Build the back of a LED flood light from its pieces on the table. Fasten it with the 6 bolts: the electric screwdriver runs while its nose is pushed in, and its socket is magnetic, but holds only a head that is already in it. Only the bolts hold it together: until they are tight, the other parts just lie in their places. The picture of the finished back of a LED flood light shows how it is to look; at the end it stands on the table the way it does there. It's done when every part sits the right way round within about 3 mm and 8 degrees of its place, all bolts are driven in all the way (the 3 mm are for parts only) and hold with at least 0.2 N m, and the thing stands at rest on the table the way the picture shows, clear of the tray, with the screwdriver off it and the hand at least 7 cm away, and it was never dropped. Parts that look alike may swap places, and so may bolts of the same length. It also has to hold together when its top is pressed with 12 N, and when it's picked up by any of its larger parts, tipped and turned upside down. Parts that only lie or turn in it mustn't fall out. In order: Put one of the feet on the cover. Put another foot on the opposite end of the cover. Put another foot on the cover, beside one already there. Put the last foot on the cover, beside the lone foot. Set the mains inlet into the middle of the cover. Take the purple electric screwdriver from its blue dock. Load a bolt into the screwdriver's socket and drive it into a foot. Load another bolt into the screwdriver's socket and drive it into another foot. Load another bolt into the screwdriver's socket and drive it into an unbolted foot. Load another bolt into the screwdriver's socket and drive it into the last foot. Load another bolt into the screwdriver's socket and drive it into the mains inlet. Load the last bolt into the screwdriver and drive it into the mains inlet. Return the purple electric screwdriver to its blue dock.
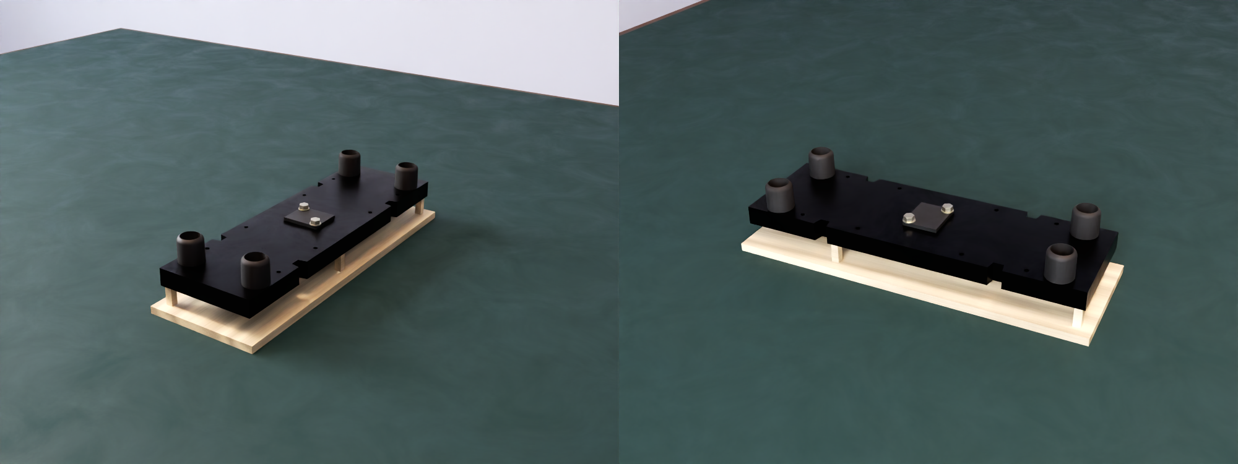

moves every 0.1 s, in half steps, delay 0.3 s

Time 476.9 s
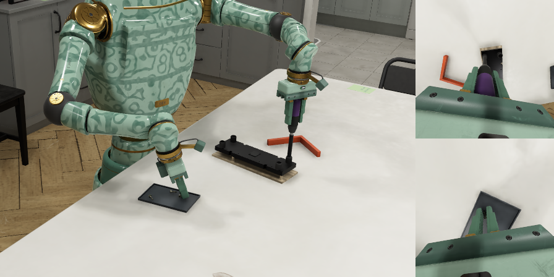C525 R493710608531595509527500404010e406653623 L569669654500600500414500448031e565616727

R499506502492500531500
R498504499493500527500
R498502499495500515500
hold
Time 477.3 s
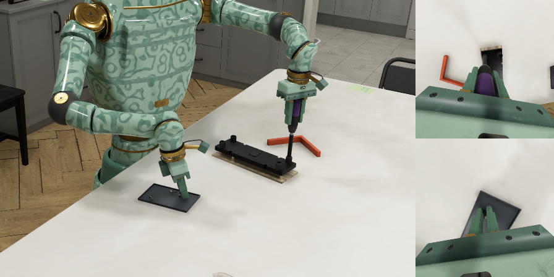C525 R492711608522597506528500404010e410652622 L569669654500600500414500448031e565616727

hold
R500500500500500500490
hold
hold
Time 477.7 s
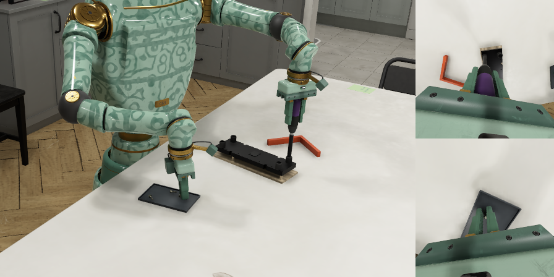C525 R492711608510599503527500404010e416651622 L569669654500600500414500448031e565616727

hold
hold
hold
hold
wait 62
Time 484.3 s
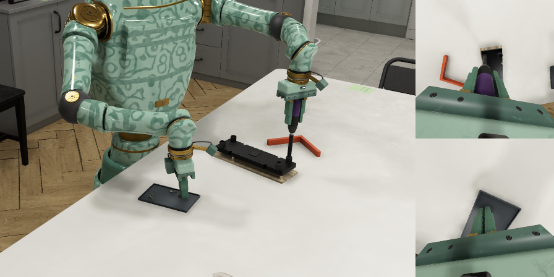C525 R492711608510599503527500404003e416651621 L569669654500600500414500448031e565616727

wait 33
R500498500
R500488500
R505474504503506499500
R515460511510518495500
R526454522518532489500
R538456532528548486500
R547460541537560485500
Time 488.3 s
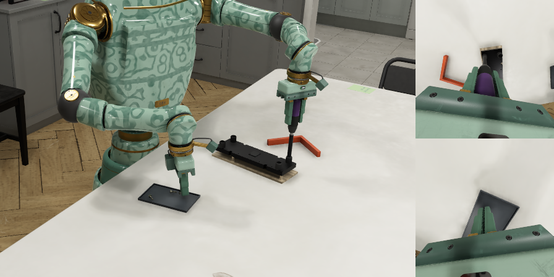C525 R493708609511599504524501403003e416650621 L569669654500600500414500448031e565616727

R552462545541566486500 L500512500
R554464546541566491500
R554466546544564494500
R556468547546564497500
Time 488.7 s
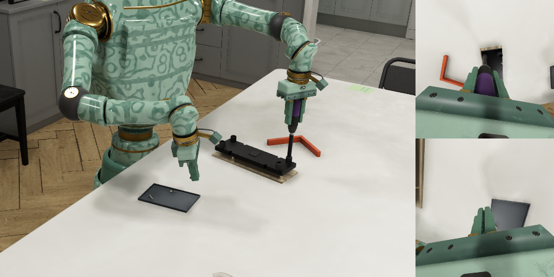C525 R500699616524595518489521403003e417648620 L569669654500600500414500448031e565616727

R555472548546562501500
R555476548547560505500 L499510502
R556478547548558508500
R557484545549556510500
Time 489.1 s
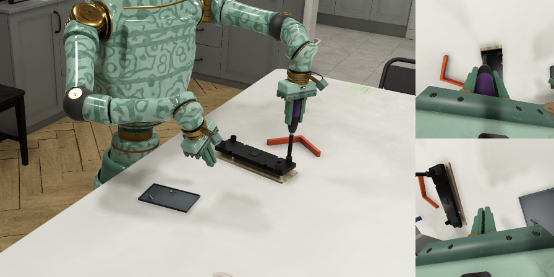C525 R511692626539587532449549429003e420649621 L569669654500600500414500448031e565616727

R556488547548554514500
R555494548549552517500
R556496547549552519500
R556498547548550521500
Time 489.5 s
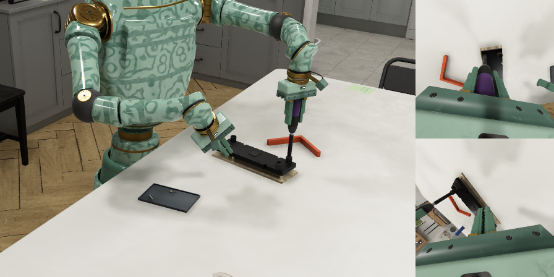C525 R523688637548577542425561475003e425650622 L569669654500600500414500448031e565616727

R556502547547548524500
R554508546546548526500
R550512545545546528500
R548518544543544529500
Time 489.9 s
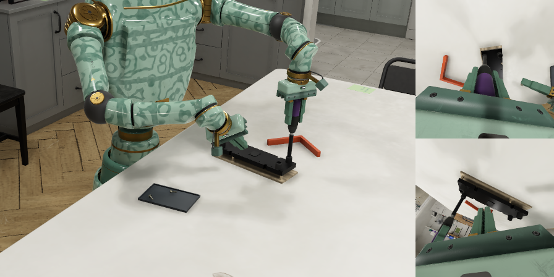C525 R535687648554568549416549525003e433652626 L569669654500600500414500448031e565616727

R545522541539540528500
R541528535532534524500
R531538527520522515500
R521542520510510508500
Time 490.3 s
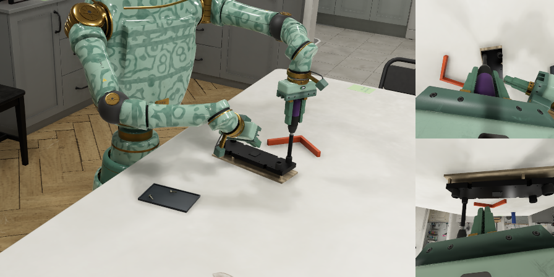C525 R545690657557563552424517562003e441654631 L569669654500600500414500448031e565616727

R513540511
R507530504
R504518501
R500510500
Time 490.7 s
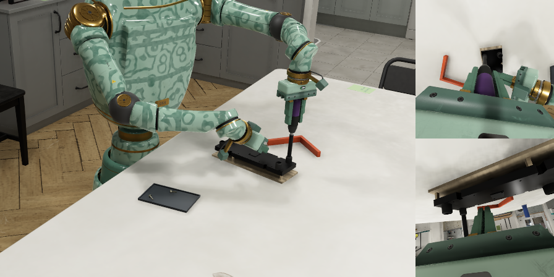C525 R552697663558562553432500573003e448656636 L569669654500600500414500448031e565616727

R500506500
R500504500
R502504501
hold
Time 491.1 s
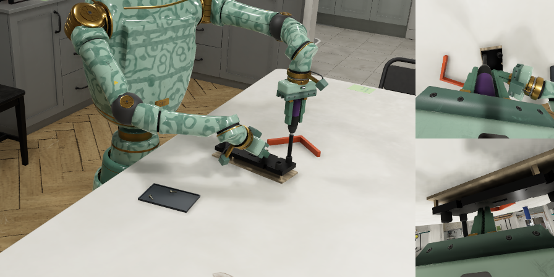C525 R552701663558562553432501573003e449658639 L569669654500600500414500448031e565616727

L500512500
R500504500
hold
R500504500499500502500
hold
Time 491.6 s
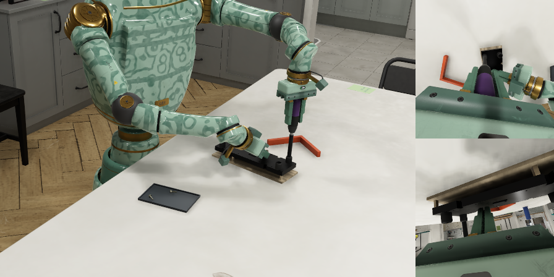C525 R552701663558562553432501573003e449658639 L569669654500600500414500448031e565616727

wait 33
L499510502
L499504502
L500490500
L500470500
L500444500
L500414500
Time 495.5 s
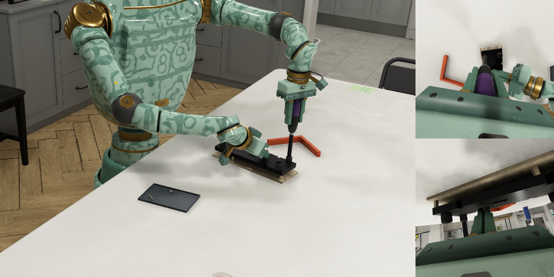C525 R552701663558562553432501573003e449658639 L569669654501600500414500448031e565616727

R499500502 L495406502
R500492500500500500500 L489412502
R503480499504500495500 L472434507
R503466497510500489500 L452462511
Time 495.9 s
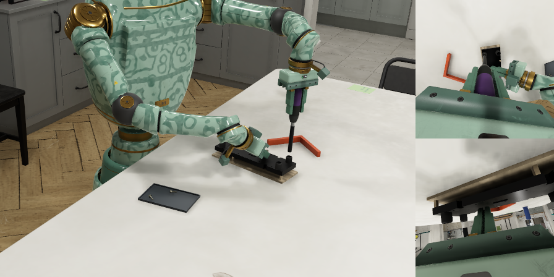C525 R552701663558562553432500573003e449658639 L569659654500600500414500448031e565610727

R503464497517500482500 L437484517
R499466496521500475500 L432498519
R495470496524500472500 L439504517
R491472497527500471500 L454504512
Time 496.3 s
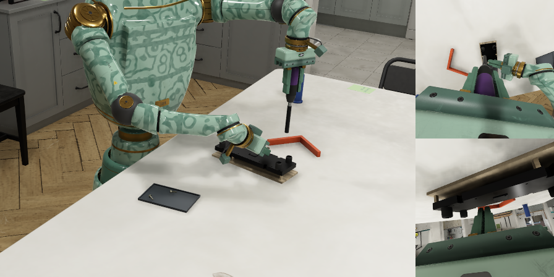C525 R553697663560559555432501573003e448658638 L564645655500600500414500448031e565601728

R488478498523500476500 L472502507
R490486499517500482500
R492492499508500490500
R496496501504500495500
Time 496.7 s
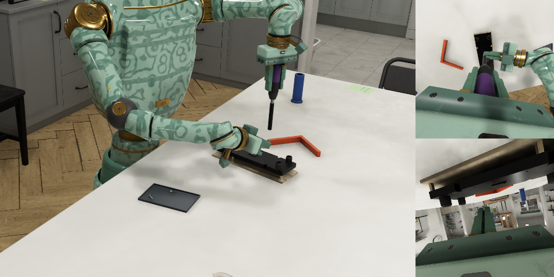C525 R552690662568537563432501573003e444663641 L552645658500600500414500448031e566599730

hold
R499500502
hold
hold
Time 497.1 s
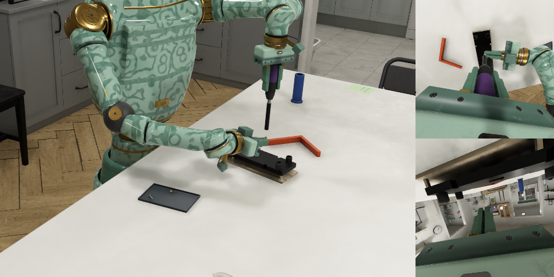C525 R551688661571526565432501574003e442666643 L551646659500600500414500448031e566599730

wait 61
L498502499
L498510499
L498516499
L500520500
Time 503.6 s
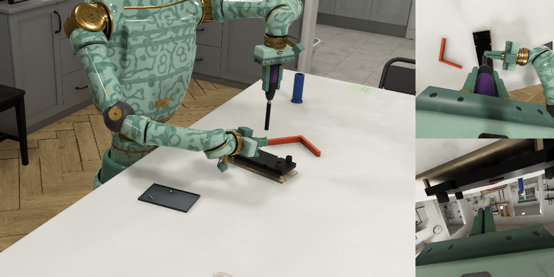C525 R551688661571526565432501574003e442666643 L551646659500600500414500448031e566599730

L500518500
L499514502
L499508502
L499504502
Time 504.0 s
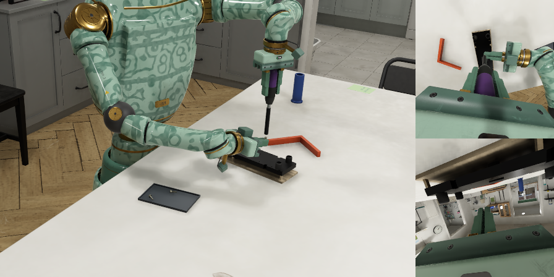C525 R551688661571526565432501574003e442666643 L551650658500600500414500448031e566602730

L497502501
L497502501
L497502501
hold
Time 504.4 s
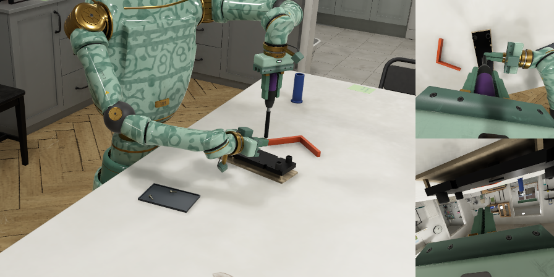C525 R551688661571526565432501574003e442666643 L551652658500600500414500448031e566603730

hold
hold
hold
hold
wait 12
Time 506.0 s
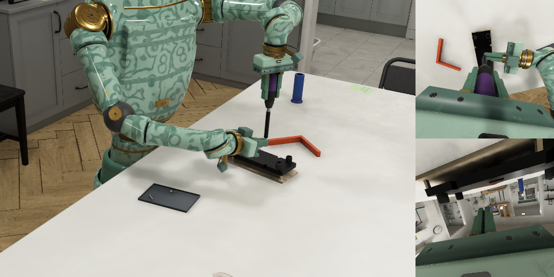C525 R551689661571526565432501574003e442666643 L551652658500600500414500448031e566603730

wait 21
L497500501
L497498501
L497498503
hold
L497500503
L497502501
L498502499
L501502498502512501500
L498502499500544500500
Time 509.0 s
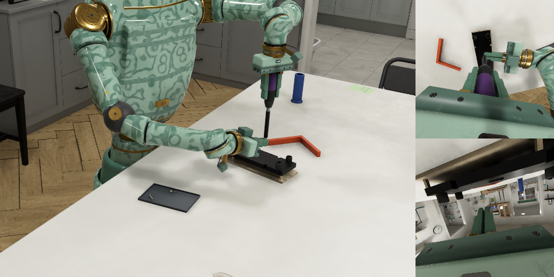C525 R551688661571526565432501574003e442666643 L550652659501600500414500448031e566603730

L497502501500572500500
L497502501499584502500
L497502501499586502500
L497502501500586500500
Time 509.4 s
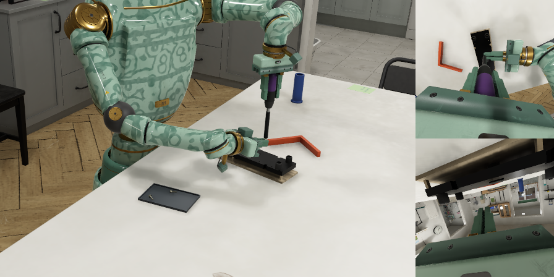C525 R551689661571526565432501574003e442666643 L550652658500600500408501460031e566604729

L497498501500586500500e498534495
L497498501500586500500
L497500501499584502500
L497498501499584502500
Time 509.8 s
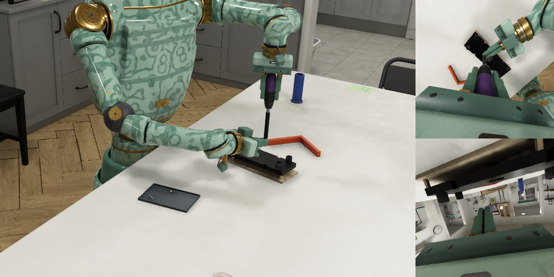C525 R551688661571526565432501574002e442666643 L550653659501600500402500519031e566610729

L497498501500572500500
L497498501500540500500
hold
hold
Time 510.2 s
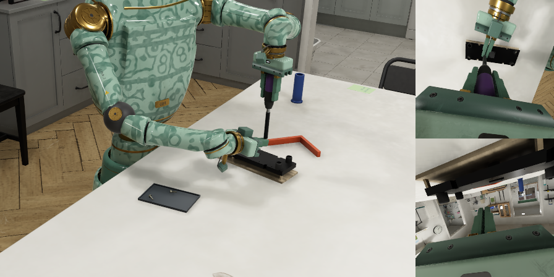C525 R551688661571526565432501574003e442666643 L550653659500600500431500573031e565616728

hold
hold
hold
hold
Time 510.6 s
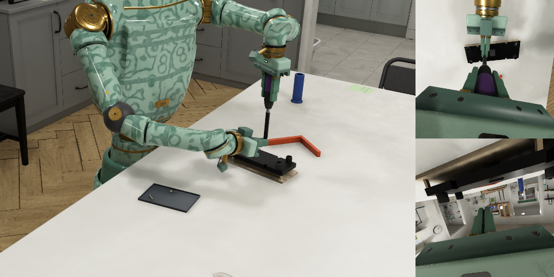C525 R551688661571526565432501574002e442666643 L550653660500600500445500584031e565617727

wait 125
R499498502500500500517
hold
hold
hold
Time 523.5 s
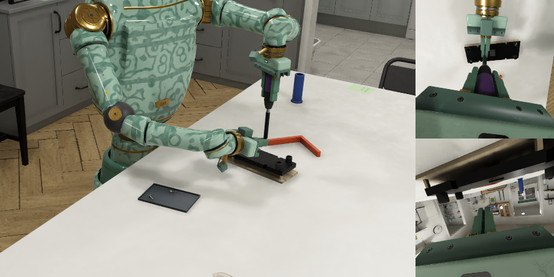C525 R551688661571526565432501574003e442666643 L550653660500600500445500584031e565617727

R496498499 L500492500
R490496492 L500484500
R477494481496500501500 L502476494
R458494469487498500500 L511476480
R442498459473496499503 L522484459
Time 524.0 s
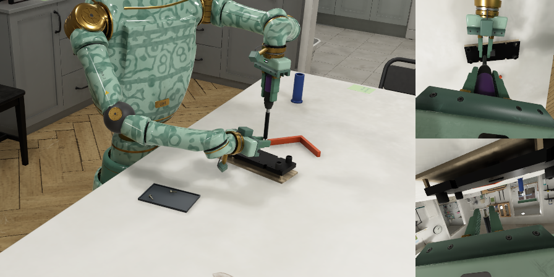C525 R551688661571526565432501574020e442666643 L550653659500600500445500584031e565617727

R428504450456492500500 L536504438
R419512447443488500496 L540522433e450520441
R415514446436484501500 L533536448
R414516448434482503500 L521542469
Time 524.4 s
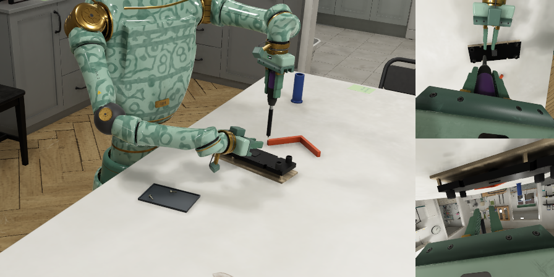C525 R543688655571532563432508572021e434666638 L553649655499600500445500584031e563614724

R513496511511502499500 L495490509500500500500
hold
hold
hold
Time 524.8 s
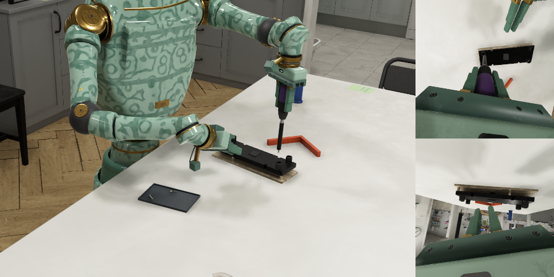C525 R526691644565558550425536555017e419661628 L559656644499600500445499584031e554618714

hold
hold
L501496503
hold
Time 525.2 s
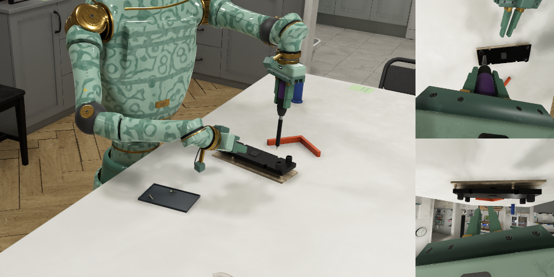C525 R532690648567548556428527564017e424663631 L558653646499600501445499584030e556617715

hold
hold
hold
hold
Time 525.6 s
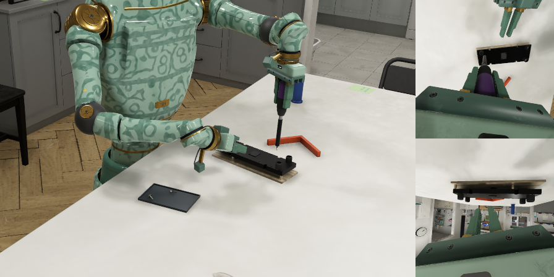C525 R532690648567548556428527564017e424663631 L558652646499600501445499584030e556617715

hold
hold
hold
hold
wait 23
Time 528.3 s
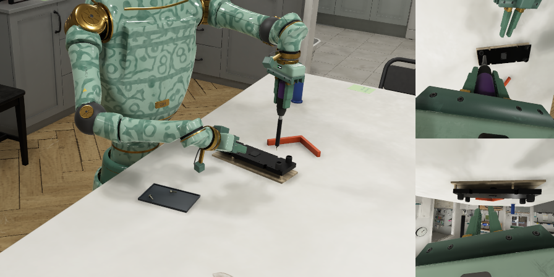C525 R532690648567548556428527564017e424663631 L558652646499600501445499584030e556617715

hold
hold
hold
hold
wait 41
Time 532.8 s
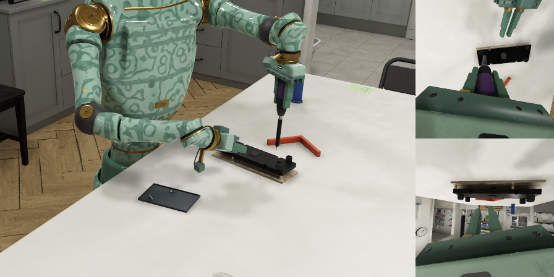C525 R532690648567548556428527564017e424663631 L558652646499600501445499584030e556617715

hold
hold
hold
hold
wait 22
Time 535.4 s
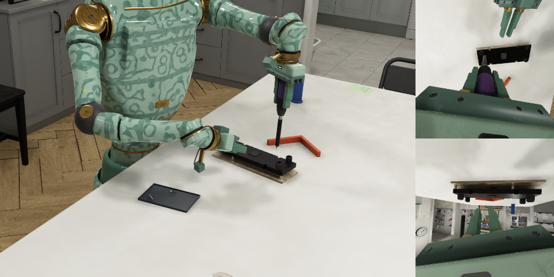C525 R532690648567548556428527564017e424663631 L558652646499600501445499584030e556617715

hold
hold
hold
hold
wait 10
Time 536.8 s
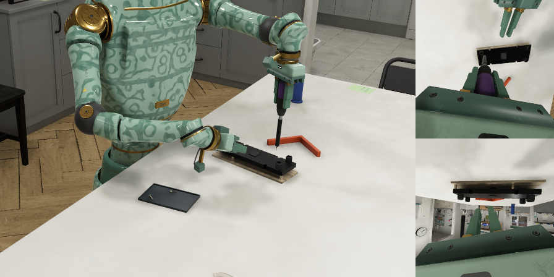C525 R532690648567548556428527564017e424663631 L558652646499600501445499584030e556617715

hold
hold
hold
hold
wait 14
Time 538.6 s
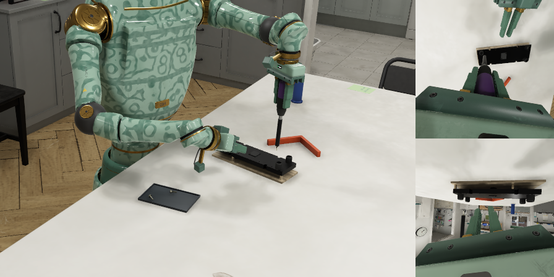C525 R532690648567548556428527564017e424663631 L558652646499600501445499584030e556617715

hold
hold
hold
hold
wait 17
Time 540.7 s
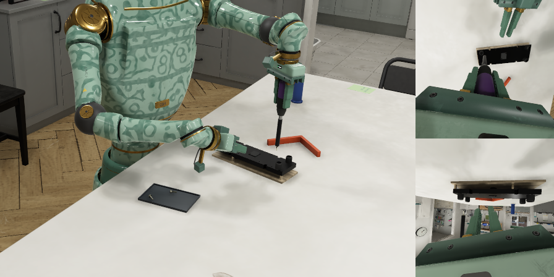C525 R532690648567548556428527564017e424663631 L558652646499600501445499584030e556617715

hold
hold
hold
hold
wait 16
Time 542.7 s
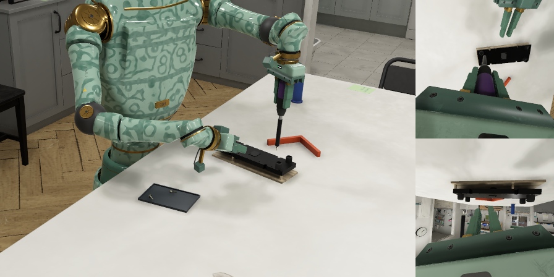C525 R532690648567548556428527564017e424663631 L558652646499600501445499584030e556617715

hold
hold
hold
hold
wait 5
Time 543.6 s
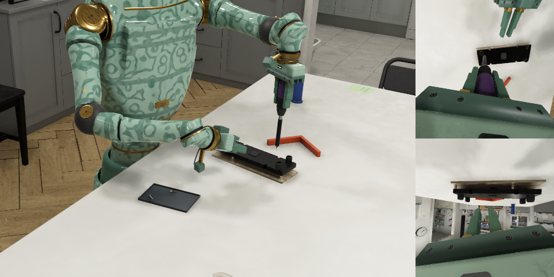C525 R532690648567548556428527564017e424663631 L558652646499600501445499584030e556617715

R492500497496500501500 L503498499
R484502490487498500500 L506502494
R467504480475492500500 L507510492499500497500
R449506470461488502500 L505520491
R435510461452484505500 L504528495
R430510457447482505500 L503530499498500499500
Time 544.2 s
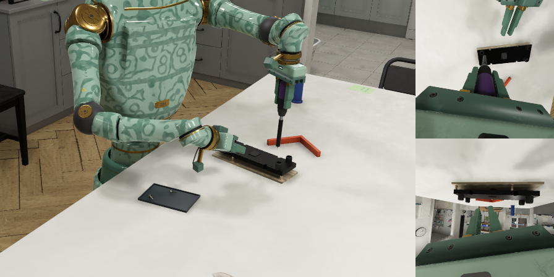C525 R531691647567551554427529562017e423662630 L559653646499600501445499584030e555617715

R429510455447478507500 L500528500
R427510454449476508500 L499522502
R427510454448474510500 L499514502
R427510454449474512500 L499510502
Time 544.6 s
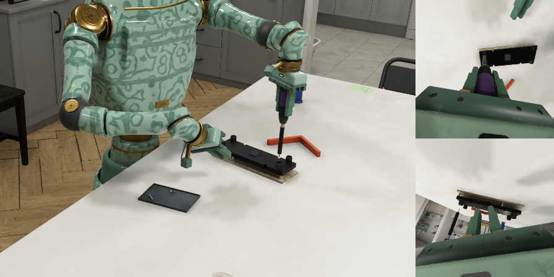C525 R518693639561568542421545542017e414657625 L560659644500600500445500584030e554620714

R428508452451474513500
R426508451452472515500
R426506451454470518500
R429504455455470521500
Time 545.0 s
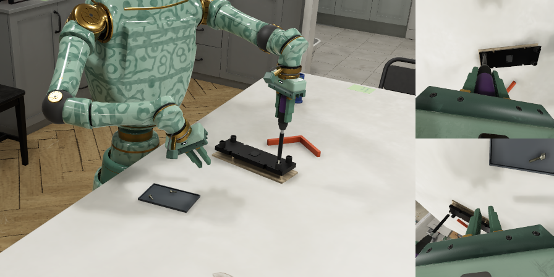C525 R503696629550584523413549509017e404651621 L560663644500600500445500584030e554623715

R427504454454470522500
R426504451456468523500
R427506454460470524500
R433510456464472526500
